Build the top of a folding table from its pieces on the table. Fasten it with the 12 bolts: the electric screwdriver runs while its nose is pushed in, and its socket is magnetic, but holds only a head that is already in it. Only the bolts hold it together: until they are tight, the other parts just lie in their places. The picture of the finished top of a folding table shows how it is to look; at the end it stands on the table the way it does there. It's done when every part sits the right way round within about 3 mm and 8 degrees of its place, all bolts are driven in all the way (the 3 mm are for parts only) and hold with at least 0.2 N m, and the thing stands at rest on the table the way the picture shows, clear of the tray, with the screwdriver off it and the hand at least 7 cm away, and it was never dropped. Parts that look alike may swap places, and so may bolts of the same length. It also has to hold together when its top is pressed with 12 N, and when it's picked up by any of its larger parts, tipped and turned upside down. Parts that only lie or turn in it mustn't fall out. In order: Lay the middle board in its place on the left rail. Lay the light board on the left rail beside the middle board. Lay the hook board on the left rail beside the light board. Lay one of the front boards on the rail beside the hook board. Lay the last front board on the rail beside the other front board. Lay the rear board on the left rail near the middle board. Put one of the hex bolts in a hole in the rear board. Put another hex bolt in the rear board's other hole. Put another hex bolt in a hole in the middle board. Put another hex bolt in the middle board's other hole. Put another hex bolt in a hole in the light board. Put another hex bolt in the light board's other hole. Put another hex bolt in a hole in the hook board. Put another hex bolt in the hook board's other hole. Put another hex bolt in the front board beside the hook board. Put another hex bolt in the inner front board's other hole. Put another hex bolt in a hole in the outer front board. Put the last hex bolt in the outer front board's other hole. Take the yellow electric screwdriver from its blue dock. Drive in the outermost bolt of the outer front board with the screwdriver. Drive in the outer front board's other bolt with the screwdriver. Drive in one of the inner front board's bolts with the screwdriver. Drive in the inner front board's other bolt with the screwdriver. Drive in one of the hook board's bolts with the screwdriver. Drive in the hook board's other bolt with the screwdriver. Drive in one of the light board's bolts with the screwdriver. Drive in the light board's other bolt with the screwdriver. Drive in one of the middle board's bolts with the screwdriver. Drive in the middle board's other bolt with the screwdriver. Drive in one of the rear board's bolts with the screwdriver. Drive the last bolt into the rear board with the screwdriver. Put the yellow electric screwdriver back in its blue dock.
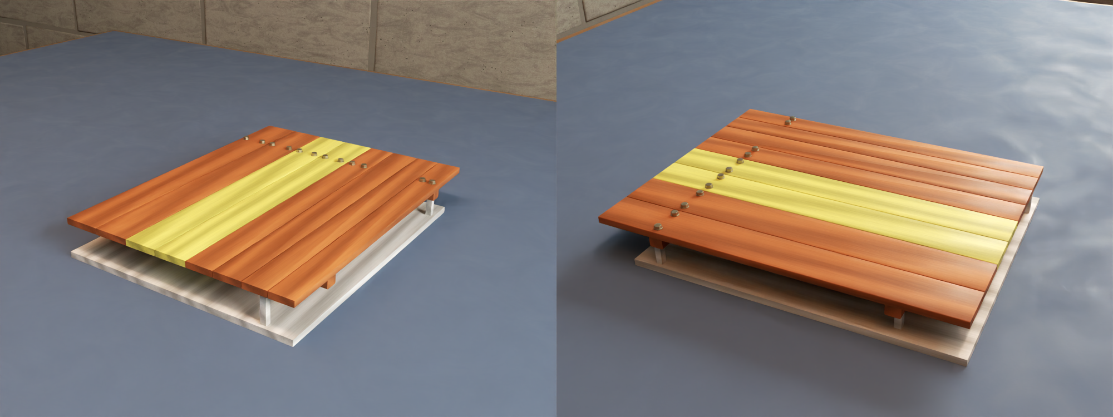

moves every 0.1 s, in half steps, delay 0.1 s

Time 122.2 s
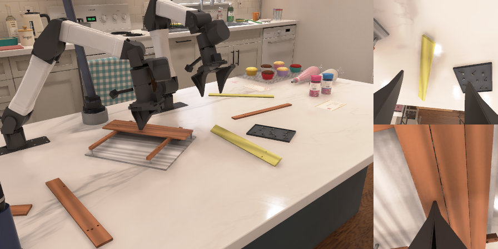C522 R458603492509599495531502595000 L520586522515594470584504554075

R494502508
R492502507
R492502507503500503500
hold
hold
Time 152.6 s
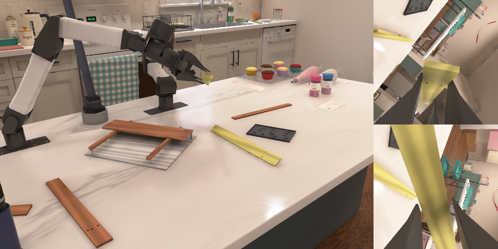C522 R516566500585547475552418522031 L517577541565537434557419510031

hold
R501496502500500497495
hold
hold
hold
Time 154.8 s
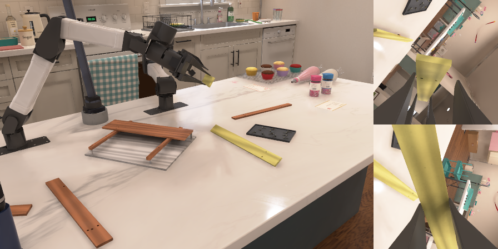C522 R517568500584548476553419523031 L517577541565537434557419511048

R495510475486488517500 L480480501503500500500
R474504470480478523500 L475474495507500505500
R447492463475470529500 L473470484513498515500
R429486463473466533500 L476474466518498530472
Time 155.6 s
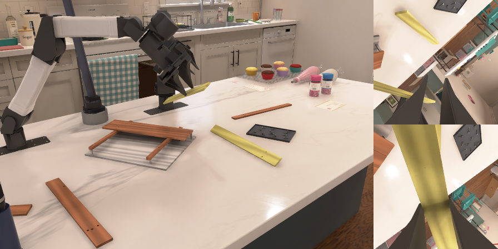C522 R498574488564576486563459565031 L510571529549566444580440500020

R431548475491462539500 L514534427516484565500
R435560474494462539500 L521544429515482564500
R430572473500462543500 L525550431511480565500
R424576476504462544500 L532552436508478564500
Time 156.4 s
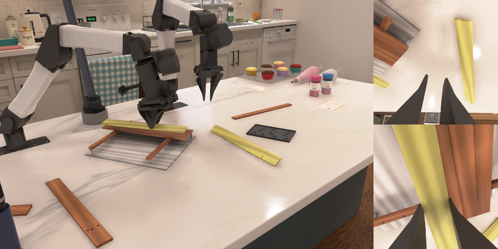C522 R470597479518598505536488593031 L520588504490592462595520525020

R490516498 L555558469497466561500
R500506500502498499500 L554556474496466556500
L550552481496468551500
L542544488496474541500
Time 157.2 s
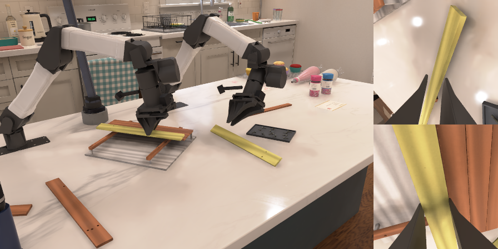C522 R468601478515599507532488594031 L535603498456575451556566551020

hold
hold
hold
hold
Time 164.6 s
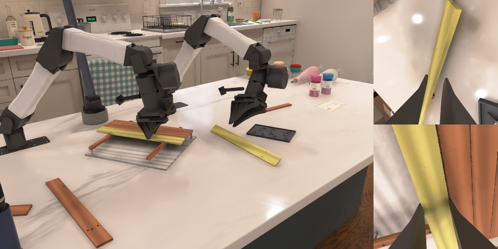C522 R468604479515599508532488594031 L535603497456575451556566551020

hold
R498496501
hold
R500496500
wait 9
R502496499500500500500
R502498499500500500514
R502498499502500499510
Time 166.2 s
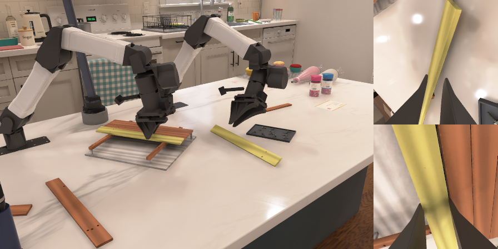C522 R467604479515599508532488594033 L535603497456575451556566551020

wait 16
R501502502500500500500
R502504506
R502506506501500502500
R504504507
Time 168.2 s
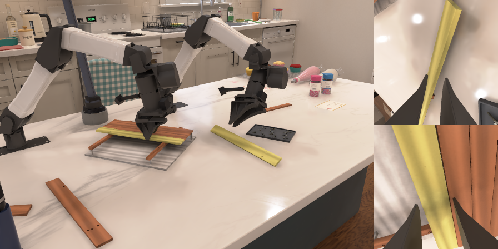C522 R468604480515599508532487594041 L535603497456575451556566551020

R503504510503500500500
R503502510
R502502509
hold
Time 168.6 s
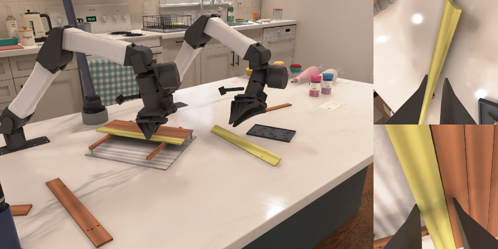C522 R468604481515598509532487594041 L535603497456575451556566551020

R500498500
R499494496502500499500
R497494497
R497494497499500498500
R498492494
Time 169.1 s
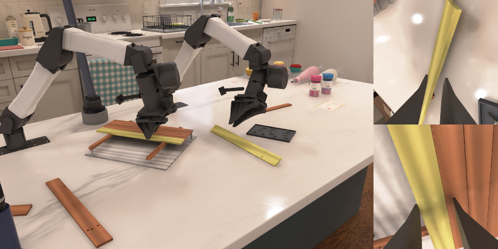C522 R468604480515598509532486594041 L535603497456575451556566551020

R498492491
R499492496
hold
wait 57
L502506496
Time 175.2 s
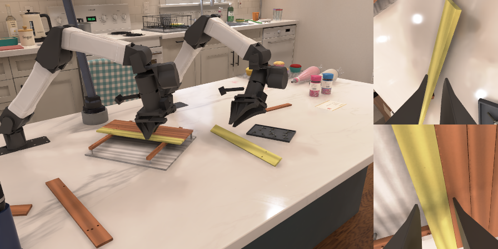C522 R467604479515599509532487594041 L535604497456575451556566551020

L498506494500500500500
L493508495504500502500
L492514488
L493522485504498499500
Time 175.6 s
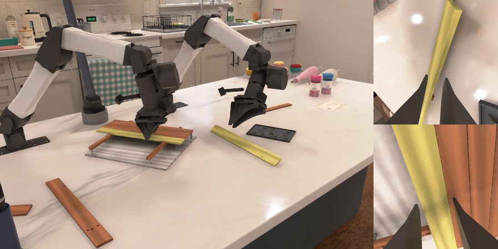C522 R467604479515599509532487594041 L534604497456576452556565552020

L493526485
L492524488
L494514490502498499500
L496506493500498497500
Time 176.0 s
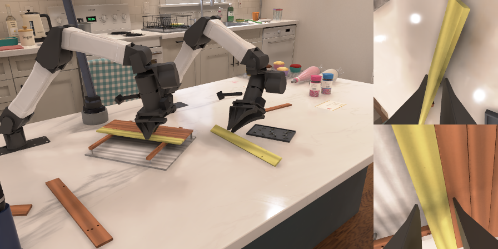C522 R467604479515598509532487594041 L533608494457577452556564553020

L497504497
L499502498
hold
hold
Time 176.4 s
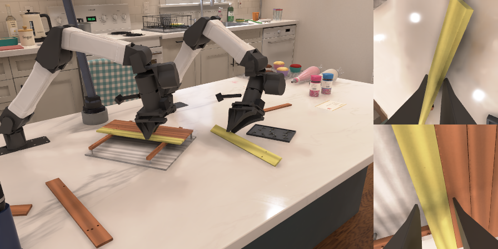C522 R467604479515598509532487594041 L533609493458577452555564553020

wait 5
L499498498500500500480
hold
hold
hold
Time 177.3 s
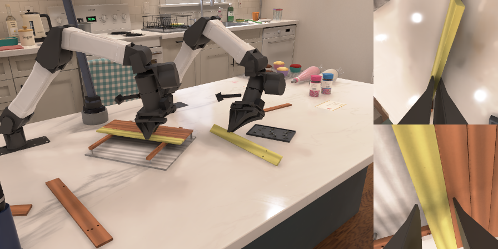C522 R467604479515598509532487594041 L532608493457576451555565553005

hold
hold
hold
hold
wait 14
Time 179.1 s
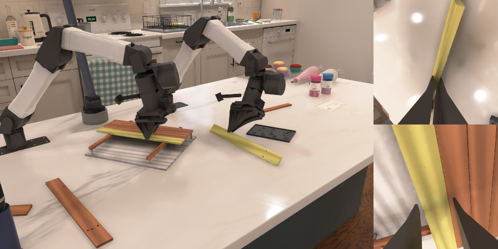C522 R467604479515598509532487594041 L532608493457576451555565553005

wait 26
R500492497500500500500 L501496502
R499490498501500502500 L500484500502500499500
R498478501499496498500 L496472498500500500500
R497462503495488494500 L490458495497502500500
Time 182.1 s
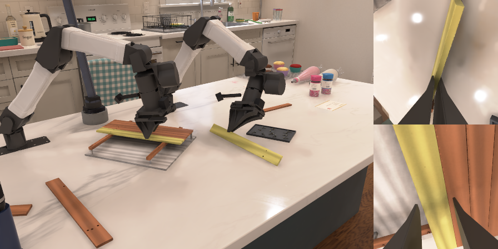C522 R467602480515599509532487594041 L532607493456576451554565553005

R490450498492476488500 L477450488496508498500
R483442499488462484513 L456444480493512498500
R474446501483450480500 L431446475493518501500
R469452503479442479500 L414454474493524504500
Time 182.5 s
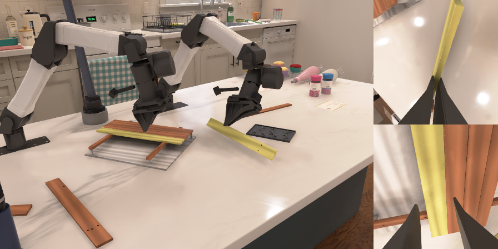C522 R465595479520598507517490598052 L527601492454575453557566550005

R462460501476438478500 L401460477493528504500
R456464498476438478500 L395460482491528505500
R455468497473438478500 L390460489492528507500
R454472495470440478500 L388460493492528507500
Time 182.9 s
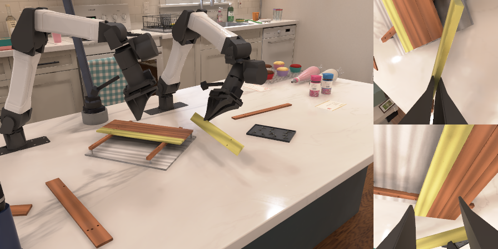C522 R459587479532595504476505597054 L509594487445572458563569536005

R453478498469440479500 L387468497492528507500
R452482499467442481500 L388476501494528508500
R452488499466442482500 L389486509498530510500
R450494501463444482500 L388494517499530508500
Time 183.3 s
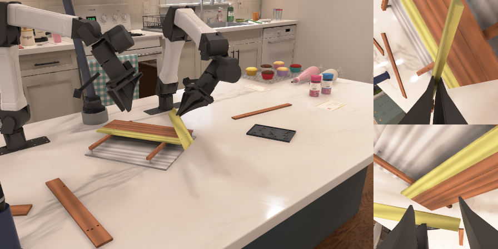C522 R450583479546589501442529576054 L488589487435568468566573521005

R450500501462444480500 L386500524501530510500
R452504502462446480500 L389502530502530511500
R462512501464454483500 L398504532502528511500
R471520504467460486500 L408502534501524510500
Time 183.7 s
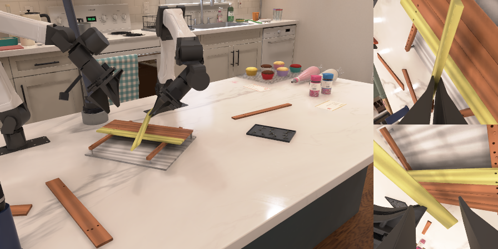C522 R441582479558582500425553539054 L466590491425564484564576508005

R489530502477472491500 L431500527499518508500
R503536500486484496500 L455496518500512506500
R511532498493494501500 L474494509
R510522497 L489494502498502501500
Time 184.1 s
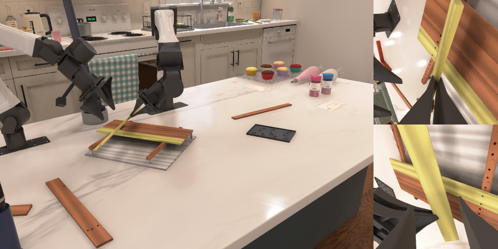C522 R438588480563577499423563513054 L453591498421561496561579501005

R506514498
L496494498497500503500
hold
hold
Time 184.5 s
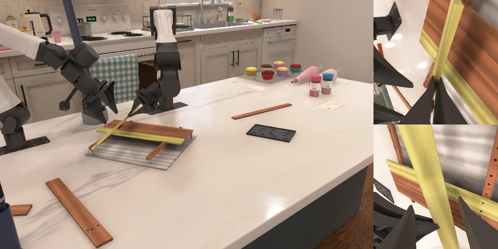C522 R440590479563578499423563512054 L451591498421561497561579501005

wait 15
R504502499500500500500
R507502499
R511504498500498500500
R513506497500498500500
R517510496498498501500
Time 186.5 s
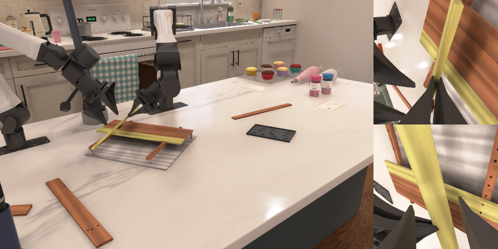C522 R440591479562578499422562512054 L451591498421561497561579501005

R520512496500498503500
R521512497500498503500
R519510497498498501500
R514508498498498501500
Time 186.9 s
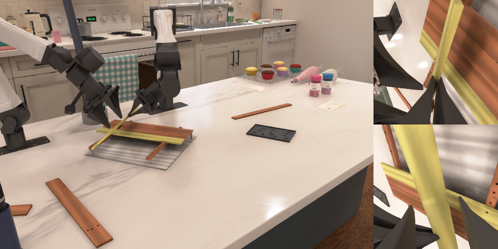C522 R443594478560580499421560511054 L451591498421561497561579501005

R511504498
hold
hold
hold
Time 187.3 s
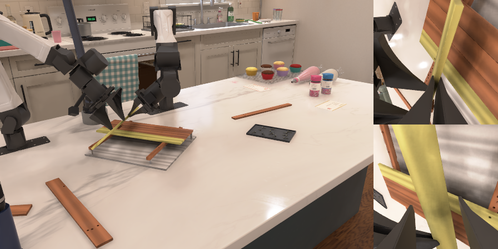C522 R444595478559581499420559510054 L451591498421561497561579501005

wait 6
R504498499
R503496500502500499473
hold
R502498499
R502498499499500498500
hold
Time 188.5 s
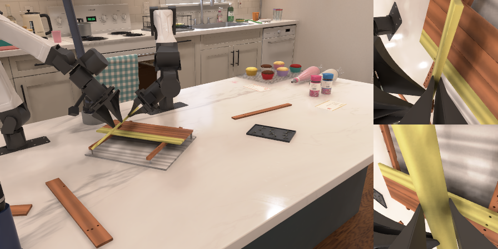C522 R444595479559581500420559510031 L451591498421561497561579501005

R500498497500500500495
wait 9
L496494498497500503517
hold
hold
hold
L499494498498500501500
R497498503500500497500 L506494498500500500500
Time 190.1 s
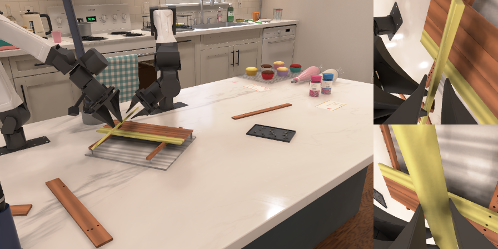C522 R444595479559581500420559510031 L451591498421561497561580501022

R493498504 L516490497500500500500
R486504502504506499500 L530484495502498499500
R486508502508512503500 L544480496500496494500
R490508498516524507500 L562478502495492485500
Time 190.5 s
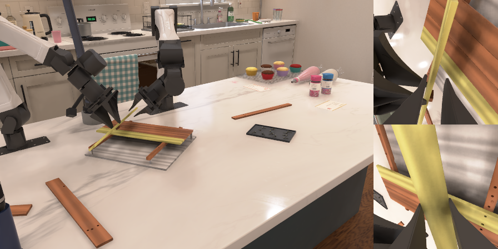C522 R442596479559581500420559513031 L455588497421561496561579502022

R500500494525534510500 L583482508492488475500
R513488494530544511500 L599494517493482464500
R522478489533552511500 L610504524493476456500
R522474489533556511500 L614506534494472453500
